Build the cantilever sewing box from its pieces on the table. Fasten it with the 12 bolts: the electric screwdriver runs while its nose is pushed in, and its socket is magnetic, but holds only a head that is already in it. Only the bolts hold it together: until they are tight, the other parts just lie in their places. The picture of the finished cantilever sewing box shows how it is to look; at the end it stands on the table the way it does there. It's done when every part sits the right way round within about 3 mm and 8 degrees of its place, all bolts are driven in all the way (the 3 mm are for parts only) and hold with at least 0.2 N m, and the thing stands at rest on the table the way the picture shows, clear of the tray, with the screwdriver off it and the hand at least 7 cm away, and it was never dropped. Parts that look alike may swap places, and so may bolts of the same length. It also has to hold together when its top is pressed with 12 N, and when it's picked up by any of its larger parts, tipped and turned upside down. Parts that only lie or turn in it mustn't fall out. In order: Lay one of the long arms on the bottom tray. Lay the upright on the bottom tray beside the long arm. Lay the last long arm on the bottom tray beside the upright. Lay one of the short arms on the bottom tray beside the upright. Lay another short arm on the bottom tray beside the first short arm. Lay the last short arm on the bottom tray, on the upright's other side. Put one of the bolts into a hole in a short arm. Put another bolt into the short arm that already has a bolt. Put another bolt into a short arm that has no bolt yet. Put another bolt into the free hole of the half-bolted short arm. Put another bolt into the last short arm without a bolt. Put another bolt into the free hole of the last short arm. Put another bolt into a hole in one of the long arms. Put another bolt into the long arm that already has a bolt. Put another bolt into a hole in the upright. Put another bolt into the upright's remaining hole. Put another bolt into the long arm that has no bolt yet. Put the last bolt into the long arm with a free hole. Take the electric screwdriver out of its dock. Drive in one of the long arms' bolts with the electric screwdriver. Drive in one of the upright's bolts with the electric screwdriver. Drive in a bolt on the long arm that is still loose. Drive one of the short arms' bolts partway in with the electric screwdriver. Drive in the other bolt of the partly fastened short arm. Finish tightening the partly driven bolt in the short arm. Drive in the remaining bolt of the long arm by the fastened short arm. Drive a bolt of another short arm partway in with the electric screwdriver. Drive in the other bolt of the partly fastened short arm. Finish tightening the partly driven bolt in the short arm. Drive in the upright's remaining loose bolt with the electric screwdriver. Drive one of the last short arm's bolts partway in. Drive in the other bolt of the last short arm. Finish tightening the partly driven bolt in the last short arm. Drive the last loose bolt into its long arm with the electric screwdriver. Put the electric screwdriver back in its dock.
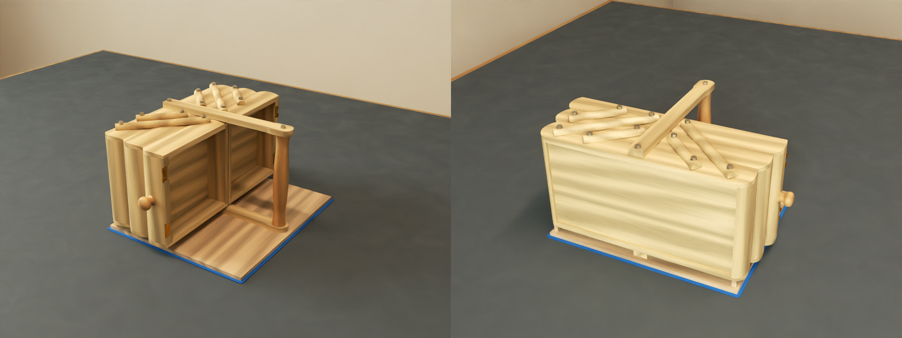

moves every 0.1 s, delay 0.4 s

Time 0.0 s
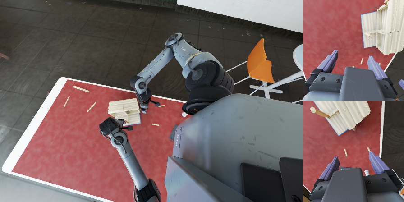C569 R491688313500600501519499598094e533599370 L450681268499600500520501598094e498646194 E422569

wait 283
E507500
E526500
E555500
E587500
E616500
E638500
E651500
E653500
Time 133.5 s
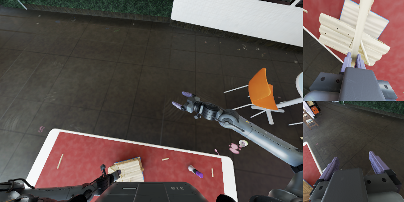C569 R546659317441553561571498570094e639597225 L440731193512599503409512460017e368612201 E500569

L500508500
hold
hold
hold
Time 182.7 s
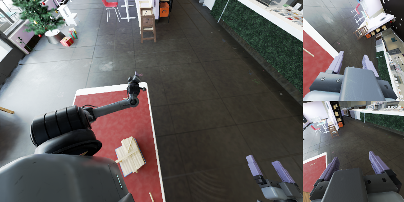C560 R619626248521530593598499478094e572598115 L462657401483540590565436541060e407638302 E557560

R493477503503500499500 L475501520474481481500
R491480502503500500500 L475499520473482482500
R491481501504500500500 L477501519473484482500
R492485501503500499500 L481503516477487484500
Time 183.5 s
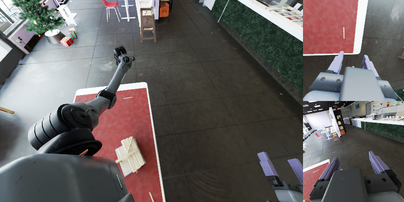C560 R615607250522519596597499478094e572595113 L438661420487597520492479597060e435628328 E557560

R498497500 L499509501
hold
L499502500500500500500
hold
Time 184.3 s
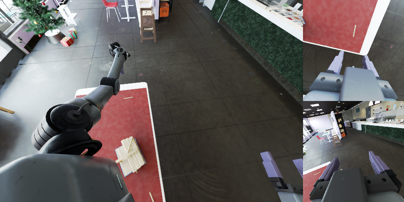C560 R612601250522516596597499478094e571594112 L434668424499600499480501598060e441614338 E557560

R500503500 L500503500e500505499
R500507500 L500507500e499509499
R499510500 L500510500e500512500
R500513500 L501513500e500514500
R500516500 L500516500e500517500
R500519500 L500519500e500519500
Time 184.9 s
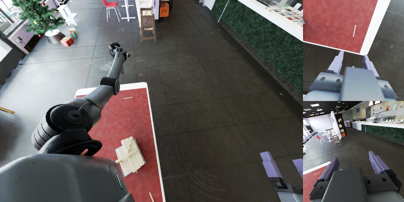C560 R612602250522516596597499478094e571594112 L433668424499600499480501598060e441615338 E557560

R500522500e501519499 L500522501e500522500
R500525500e501522499 L500524500e500525500
R500527500e500527500 L500527499e500528500
R500529500e500530500 L500530500e500531501
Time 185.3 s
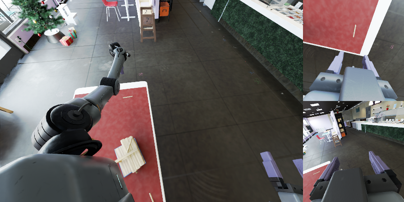C560 R610602256522516596598499478094e570595118 L430669429499600499479501598060e438616343 E557560

R500531500e501532499 L500532500e500534502
R500534500e502534499 L500533500e501537503
R500536500e503537499 L500535500e501540505
R500536500e505539498 L500536500e502543508
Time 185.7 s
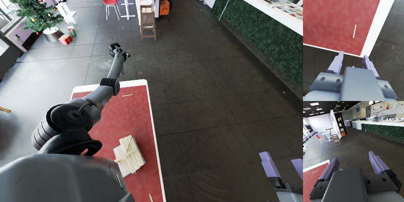C560 R618603251521516596598499478094e579594113 L438669423499600499479501598060e446616337 E557560

R500537500e507540497 L500537500e502547510
R500538500e509542496 L500538501e503551512
R499539500e511544495 L500539501e504555514
R499539500e513545494 L499539501e505560516
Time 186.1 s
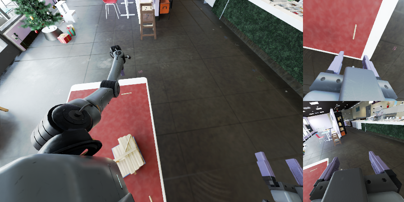C560 R611604255523516596597499477094e569595118 L434670430499600499480501598060e441615342 E557560

R500539499e515546493 L499539501e506565518
R500538499e518548492 L500538501e507569520
R500537500e520549491 L500537502e507574522
R500537500e523550490 L499537503e507578523
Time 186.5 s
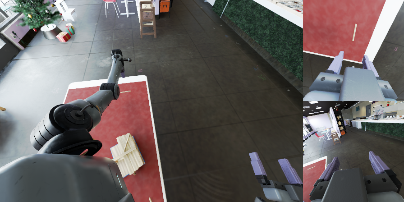C560 R615613252521516596598499479094e573603115 L435680424499600500479500598060e442621334 E557560

R500535499e525550489 L499536503e507582524
R500534499e527551488 L500534504e506585525
R500532499e529551487 L500533505e505588526
R499530500e531550486 L500531507e503589527
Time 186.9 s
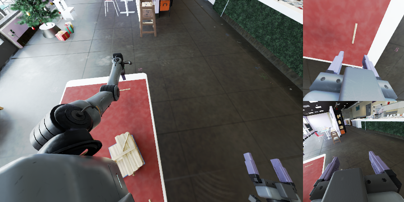C560 R612621252522516596598499478094e566609116 L434687424499600502479498598060e440623333 E557560

R499528499e532549485 L499528507e502590528
R500526499e533548485 L500526508e502590529
R500523499e534546485 L500524508e502589529
R500519500e534544484 L500521508e502587529
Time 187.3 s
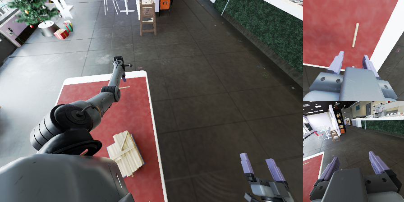C560 R614628255521516596598499479094e567614120 L434694425499600503479497598060e442626334 E557560

R499516499e534540484 L499517508e502584529
R499514499e534536484 L499514508e502579529
R500511499e533532485 L500511508e503574528
R500507499e531528486 L500508507e503567528
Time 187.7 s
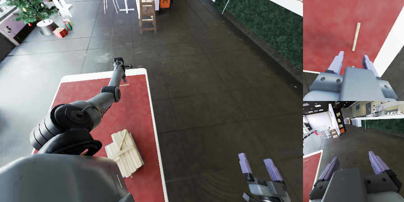C560 R609630253522516596598499478094e561616119 L431696425498600504480496598060e438627334 E557560

R500504500e529523487 L500505506e503559527
Re527518488 Le505550526
R500500499e523514490 Le507542524
Re520510491 Le507535522
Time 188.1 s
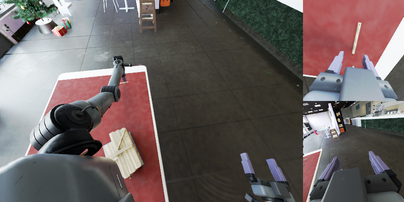C560 R617625251521516596598499479094e570612116 L437691422498600503479497598060e445625331 E557560

Re517508493 Le507527520
Re514506494 Le506520518
Re510504496 Le504514515
hold
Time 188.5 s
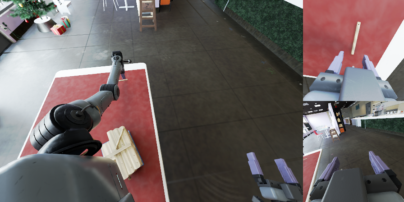C560 R612616256520516597598499479094e570606119 L430683426499600501478499597060e438623336 E557560

hold
hold
hold
hold
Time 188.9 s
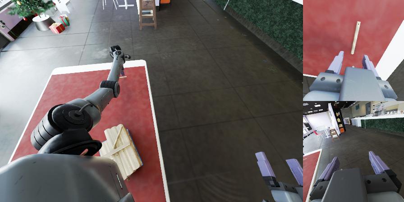C560 R612605253522516596597499478094e571596115 L434671427499600499480500598060e441617339 E557560

hold
hold
hold
hold
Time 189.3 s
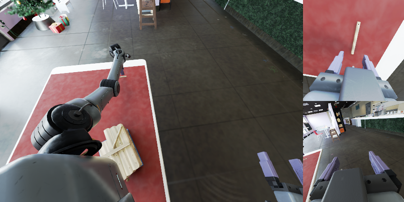C560 R614603252522516596598499478094e573594114 L435669426499600499479501598060e443616339 E557560

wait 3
L498503500500500500494
L495509499
L490517498
L486525497
L487526497500500501494
L490522498
L494515499500500500494
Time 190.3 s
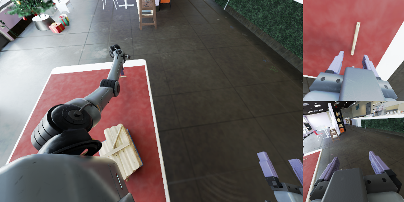C560 R614603252522516596598499478094e573594114 L434671426499600499479501598060e443616338 E557560

L497509499
L499505500500500500494
hold
L500500500500500500494
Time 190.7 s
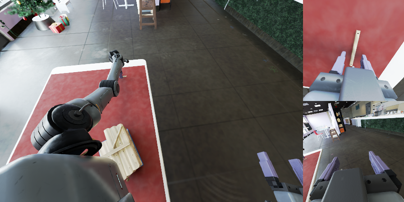C560 R614603252522516596598499478094e573594114 L429682424498600499480501598048e442616338 E557560

hold
L500500500500500500495
hold
hold
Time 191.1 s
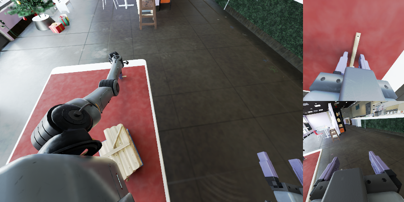C560 R614603252522516596598499478094e573594114 L428684424499600498479501598036e442615339 E557560

hold
hold
hold
L500501499
hold
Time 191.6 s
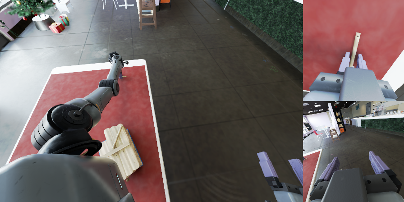C560 R614603252522516596598499478094e573594114 L428684424499600498479501598025e442616339 E557560

L500501499
L500501500
L500501500
L500502500
L500502499
L500500500
L500500499
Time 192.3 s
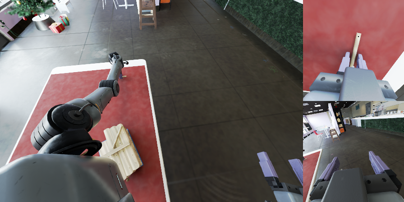C560 R614603252522516596598499478094e573594114 L428685424499600498479501598025e442616338 E557560

hold
L500500500
hold
hold
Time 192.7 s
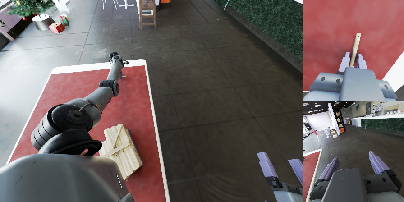C560 R614603252522516596598499478094e573594114 L428685424499600499479501598025e442616338 E557560

hold
hold
L500500500500500500494
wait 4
L500500499500500500494
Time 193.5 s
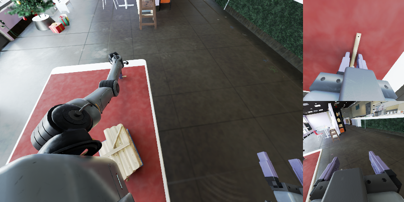C560 R614603252522516596598499478094e573594114 L428685424499600498479501598025e442616338 E557560

hold
L500500500500500500496
hold
L500501500500500500497
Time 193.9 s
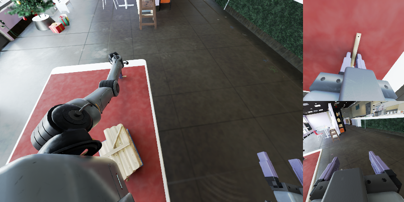C560 R614603252522516596598499478094e573594114 L428685424499600498479501598014e442616338 E557560

hold
L500501500500500500497
L500501500500500500497
L500501500500500500497
L500501500500500500497
L500501500500500500497
L500501500500500500497
L500501500500500500497
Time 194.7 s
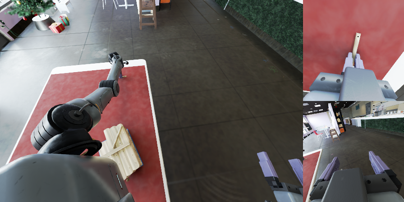C560 R614603252522516596598499478094e573594114 L428685424499600498479501598011e442616338 E557560

L500501500501500500497
L500501500501500500497
L500501500500500500504
hold
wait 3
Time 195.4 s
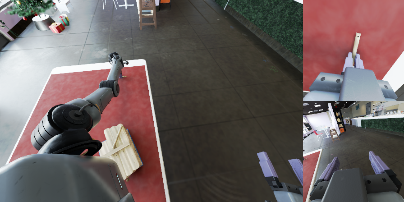C560 R614603252522516596598499478094e573594114 L428685424499600499479501598011e442617338 E557560

R500499500 L500499500
R500496500 L500497500e500497499
R500492500 L500493500e500492500
R500489500e500488500 L500489500e500488500
R500487500e500486500 L500486500e500486500
R500483500e500483500 L500483500e500483500
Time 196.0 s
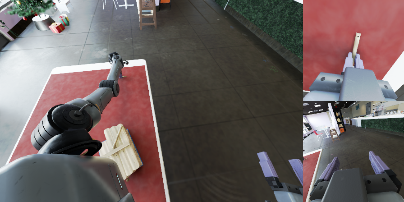C560 R614603252522516596598499478094e573594114 L428684424499600499479501598011e442616338 E557560

R500480500e500480500 L500480500e500479500
R500477500e500477500 L500477500e500476500
R500475500e500474500 L500475500e500474500
R500473500e500472500 L500472500e500471500
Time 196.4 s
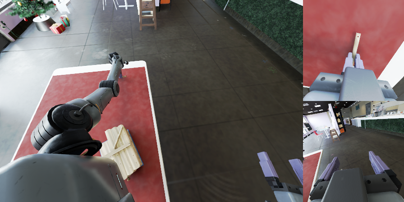C560 R611604252523516596597499477094e569596114 L427686425499600499480501598011e440619339 E557560

R500469500e499469500 L500470500e500468499
R500467500e498467501 L501468500e499465498
R500466500e497465501 L501466499e498461496
R501465500e496463502 L500464500e497458494
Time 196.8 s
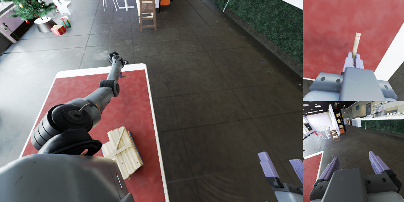C561 R609599249522516596597499478094e568592111 L423681421499600499480501598011e437615336 E557560

R501463500e495461502 L500463500e495455492
R500462500e493460503 L500462500e495452490
R500461500e492459503 L500462499e494449487
R500461501e490459504 L501462499e493447483
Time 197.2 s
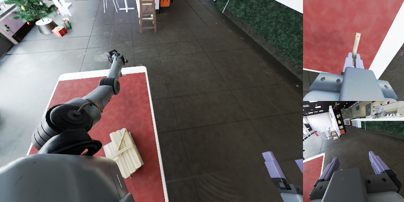C560 R610598251523516596597499477094e569592113 L426680425499600499481501598011e440616341 E557560

R500462500e489459504 L501462500500500501500e492446480
R500462500e488459505 L500461500e490445477
R500462501e487460505 L500462500e490445474
R500463500e486461506 L500463500e489444471
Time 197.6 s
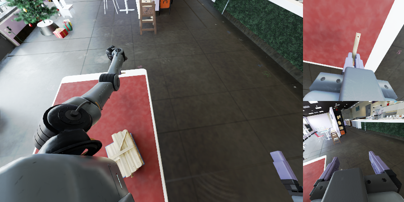C559 R614591255521516597598499479094e578585116 L426672424499600498478501598011e443610344 E557560

R500464500e485463506 L501464499e489445468
R500466501e484465506 L501466499e488447465
R500468501e484467507 L500468500e488448463
R500469500e484469506 L500470500e487450461
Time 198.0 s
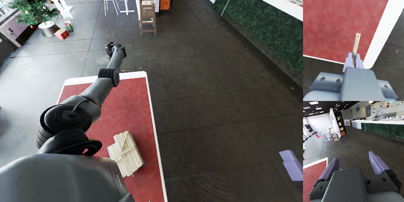C560 R609582255521516596598499479094e574576116 L421664425498600498479501598011e439603347 E557560

R500471500e483471506 L501472500e487453460
R500474500e484474507 L501475499e487455458
R500477501e484477507 L500477500e487458458
R500480501e484479507 L500480500e487460457
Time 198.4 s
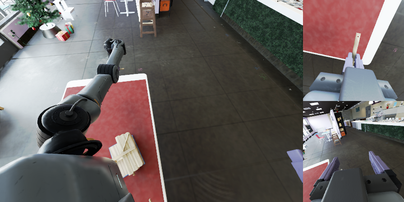C559 R614577254522516596598499478094e578570114 L427658424499600498479501598011e445597349 E557560

R500483500e484483507 L501483500e487464457
R500486500e483486506 L501486500e487468457
R500490500e484489507 L501490499e487471458
R501492501e484492507 L501493499e487474460
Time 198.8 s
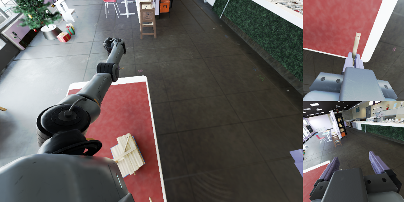C561 R610577247523516596597499477094e572569108 L427658421498600498481502598011e443596346 E557560

R501496501e484495507 L500496500e488477462
Re484498506 Le488480465
Re485499505 Le489483468
R500499500e485499505 L501500500e489484470
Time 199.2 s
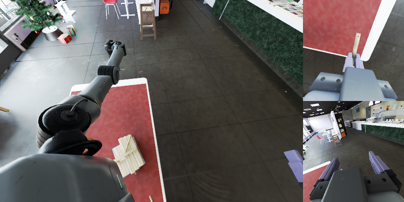C560 R612582252522516596598499478094e575573112 L426663423499600498479502598011e443600347 E557560

Re485498505 Le489482470
Re485498505 Le489482470
Re485498505 Le489482470
E497501
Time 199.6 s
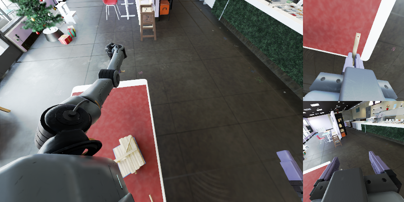C560 R610585257522516596598499478094e574577117 L424667427498600498479502598011e440603349 E557560

E481503
E452508
E418513
E388517
E368520
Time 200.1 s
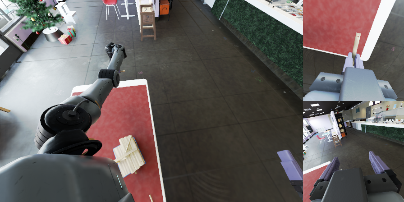C560 R610585257522516596598499478094e574576117 L424666428498600498479501598011e440603349 E557560

E363521
E371520
E394516
E427511
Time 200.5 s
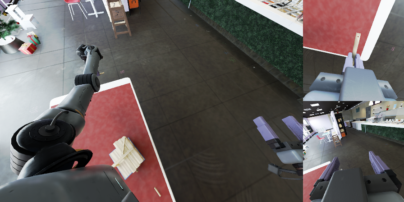C562 R604588278500516599600499500094e599579133 L385670404498600498459501591011e419606331 E540563

hold
hold
hold
hold
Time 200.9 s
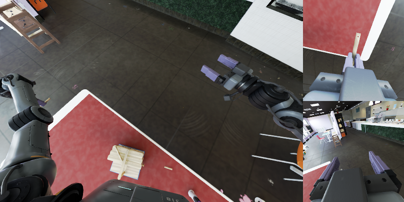C567 R564583329446516583584499555094e639575206 L312665314500600498415501553011e380601272 E508568

hold
hold
hold
hold
